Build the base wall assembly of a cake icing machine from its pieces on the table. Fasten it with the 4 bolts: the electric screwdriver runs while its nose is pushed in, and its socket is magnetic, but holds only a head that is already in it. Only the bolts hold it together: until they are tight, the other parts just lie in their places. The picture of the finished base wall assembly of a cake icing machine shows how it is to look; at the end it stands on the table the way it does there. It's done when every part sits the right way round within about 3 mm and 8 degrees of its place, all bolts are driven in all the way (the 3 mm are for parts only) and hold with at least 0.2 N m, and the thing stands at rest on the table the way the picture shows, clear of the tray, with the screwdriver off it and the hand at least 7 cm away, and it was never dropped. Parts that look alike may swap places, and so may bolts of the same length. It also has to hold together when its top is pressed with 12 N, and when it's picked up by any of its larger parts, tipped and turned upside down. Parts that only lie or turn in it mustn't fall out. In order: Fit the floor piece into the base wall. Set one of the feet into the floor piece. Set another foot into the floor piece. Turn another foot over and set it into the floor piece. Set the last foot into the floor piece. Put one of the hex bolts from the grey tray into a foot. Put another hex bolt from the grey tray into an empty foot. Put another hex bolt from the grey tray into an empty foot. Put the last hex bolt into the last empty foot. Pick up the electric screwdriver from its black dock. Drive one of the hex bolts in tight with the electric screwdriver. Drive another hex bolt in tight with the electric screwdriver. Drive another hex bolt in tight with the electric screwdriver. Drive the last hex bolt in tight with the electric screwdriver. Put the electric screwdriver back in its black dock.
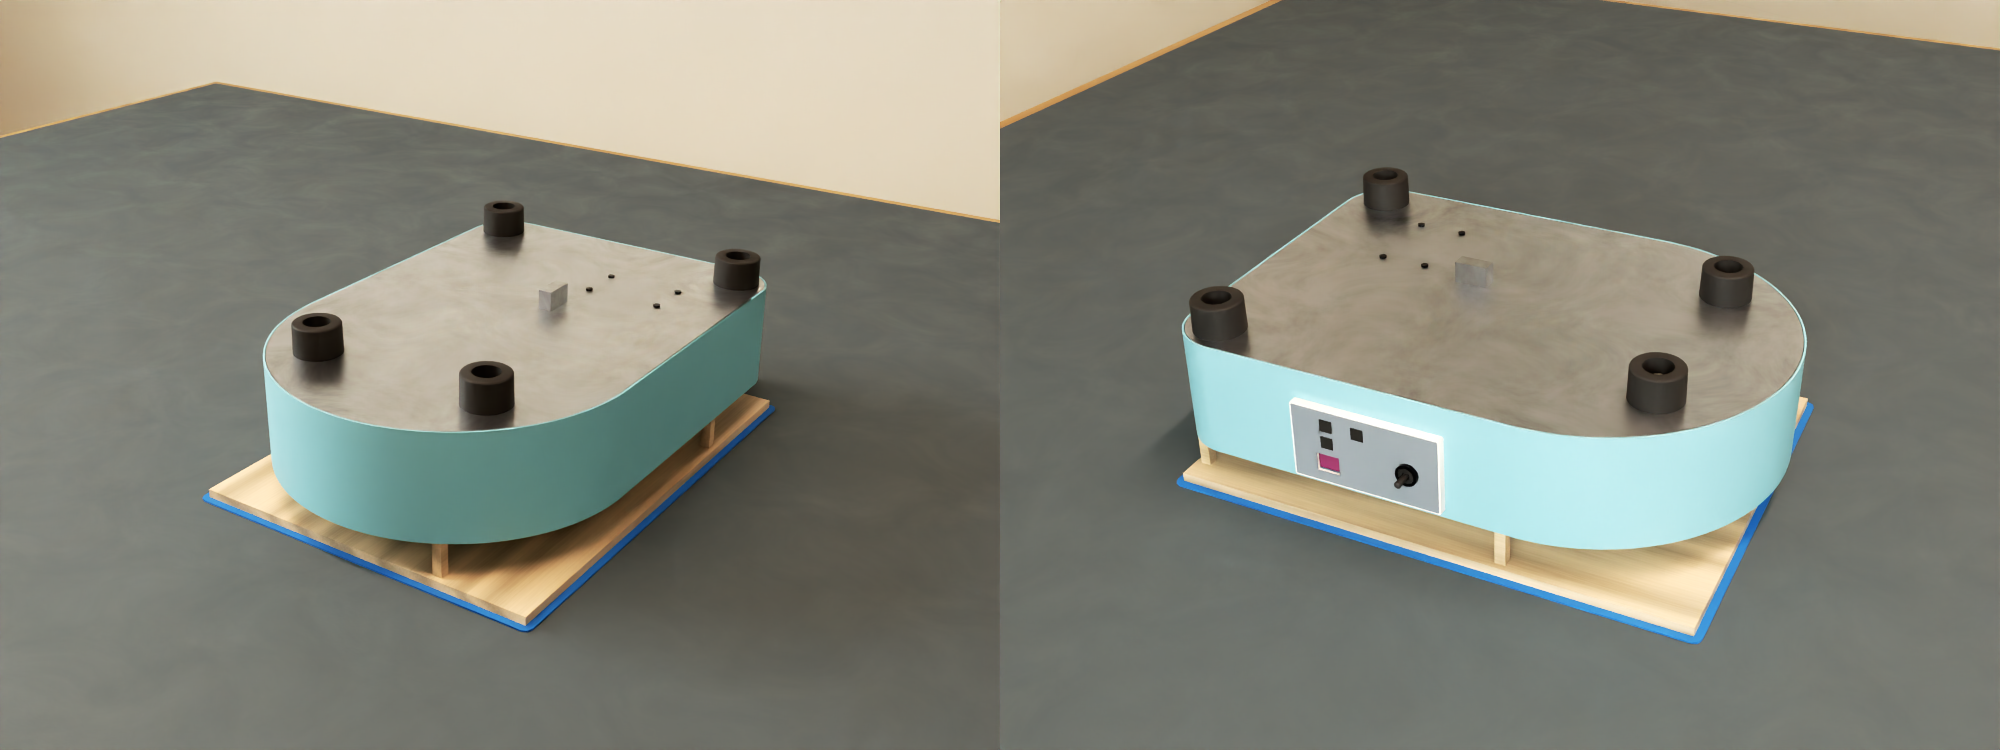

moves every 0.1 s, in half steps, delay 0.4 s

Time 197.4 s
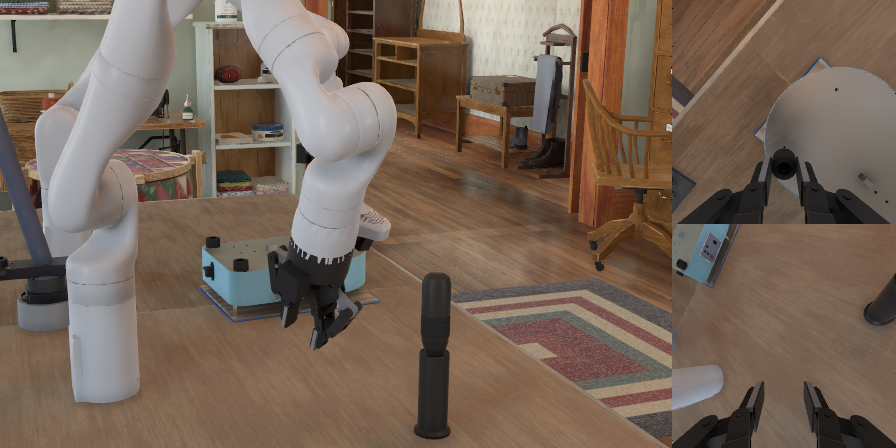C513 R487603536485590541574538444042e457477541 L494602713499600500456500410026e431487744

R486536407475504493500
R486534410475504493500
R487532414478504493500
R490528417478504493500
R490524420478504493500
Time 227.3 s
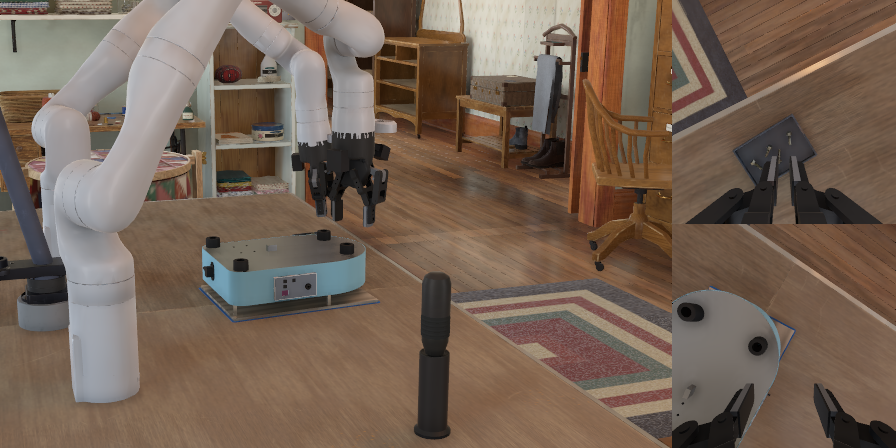C513 R507595670500600500580500440062e460479618 L493619786511599499493500400012e422492779

R518470403499474501500
R519474399499476501500
R516474402500476500500
R516474402500476500500
R518474400500476500500
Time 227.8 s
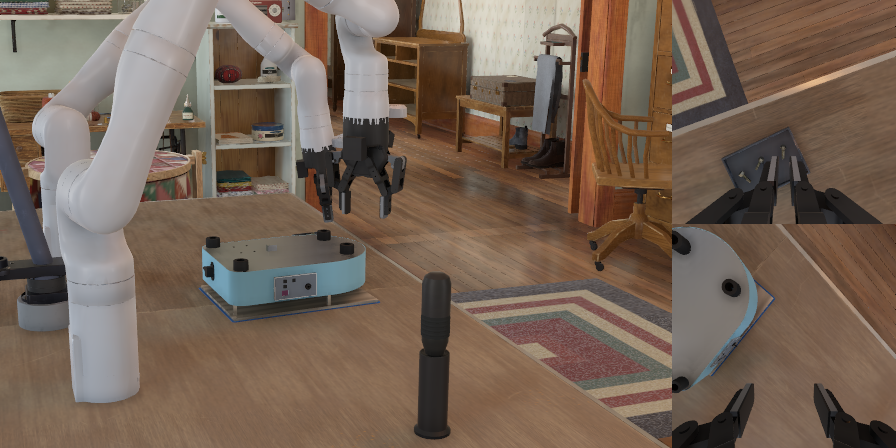C513 R512586643499600500592500461062e456471600 L495620785514599499498499400012e423492779

R518476400499476501500
R518476403499476501500
R518474406500476500500
R518476406500476500500
R518478406499476501500
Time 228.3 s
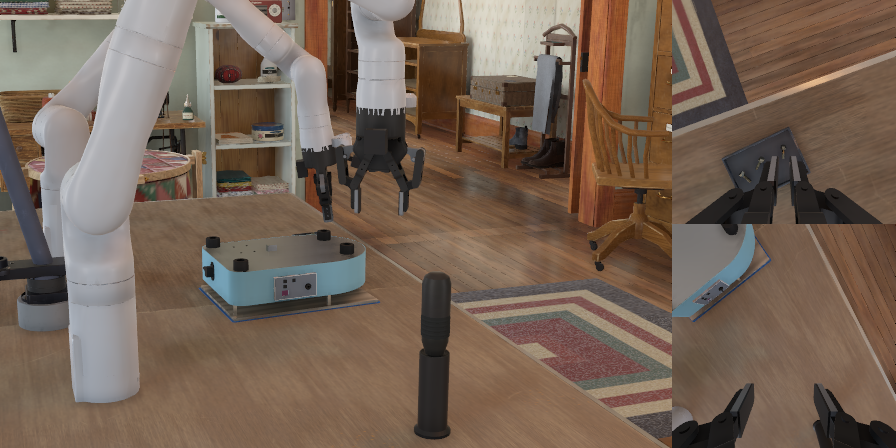C513 R516579616500600500599500483062e451467587 L495620785514599499498499400012e423492779

R518478406499476501500
R518478406499478499500e498500483
R518480406499478499500
R519484408500476500500
R519488405499476501500
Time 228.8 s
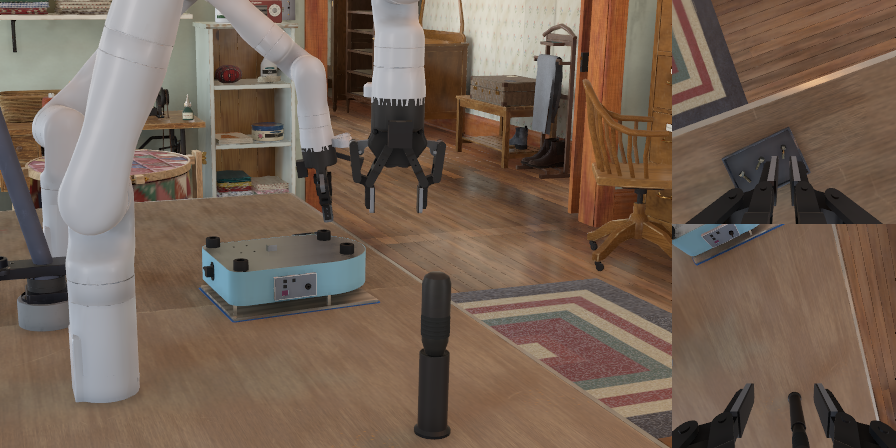C513 R521573591500600500600500507062e448466578 L495620785514599499498499400012e423492779

R518492406499476501500
R518496409500476500500
R516506413500478500500
R516512419500480500500
R512514433499484501500
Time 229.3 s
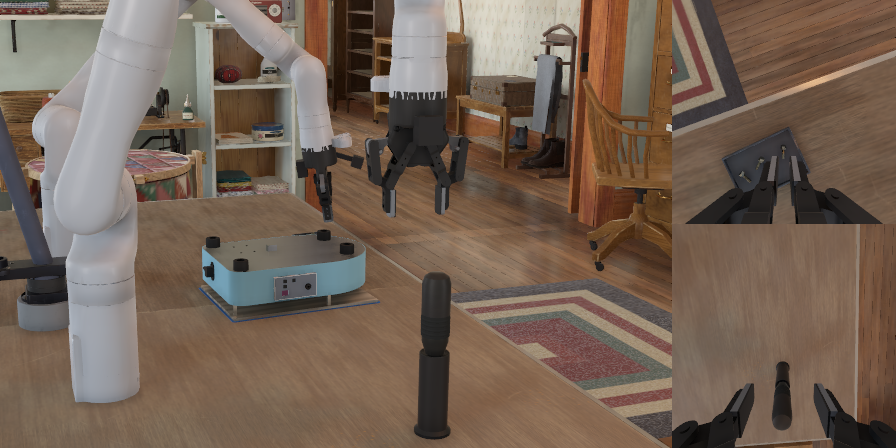C513 R526568565500600499596500529062e450467572 L495620785514599499498499400012e423492779

R508512452497488500500
R505508476499494499500
R502504490
R501500499500500500500
hold
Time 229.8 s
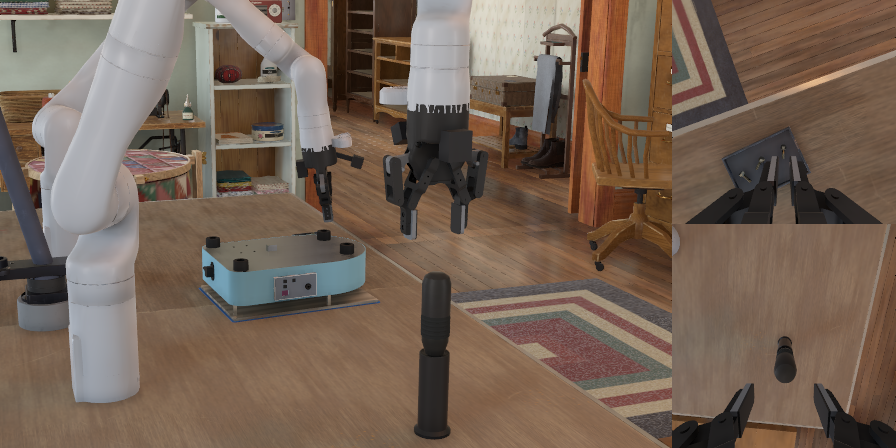C513 R530571546500600499589501545062e456470564 L495620785514599499498499400012e423492779

hold
hold
hold
hold
hold
hold
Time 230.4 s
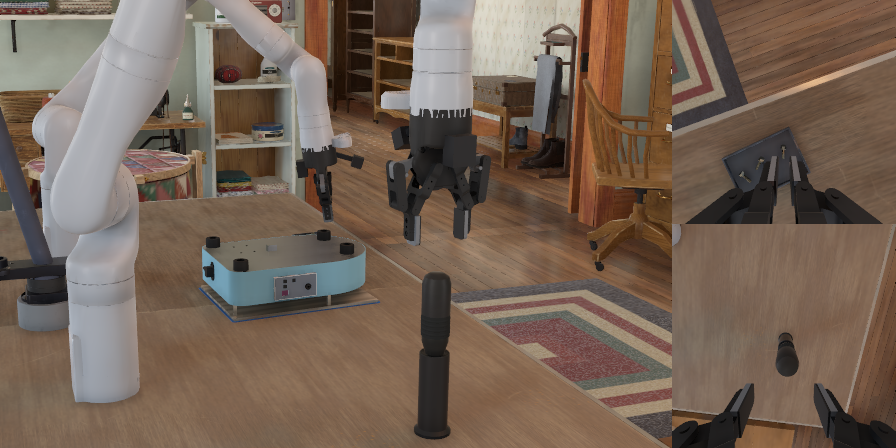C513 R530571545500600499589500546062e456470564 L495620785514599499498499400012e423492779

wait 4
L503504500
L506516500500502497500
L510530499500502494500
L510540499500504494500
L510538499500504494500
L504530499
L503520500
L501512499
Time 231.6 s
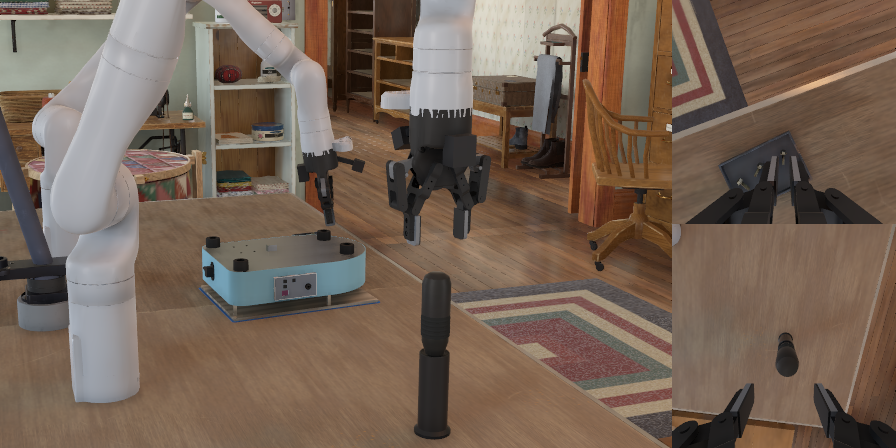C513 R530571545500600499589500546062e456470564 L497625785516599499497499400012e425495780

L500508500
L500508500
L500508500
L500506500
L500506500
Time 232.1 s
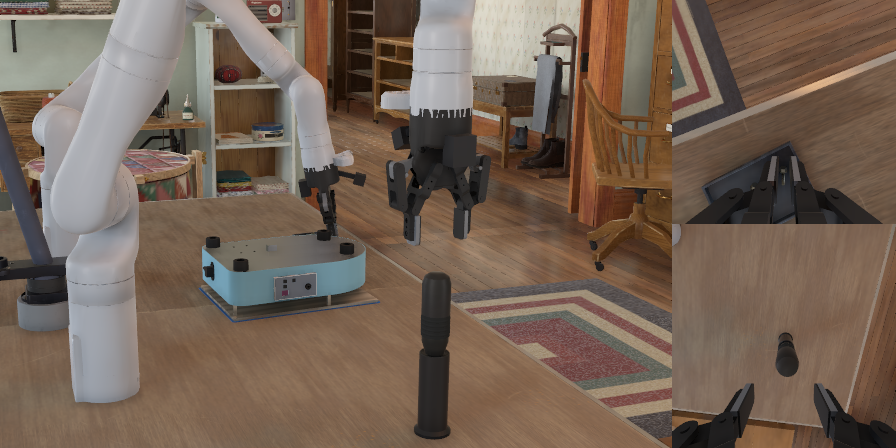C513 R530571545500600499589500546062e456470564 L498631785518598499495500400012e427497781

hold
hold
hold
hold
hold
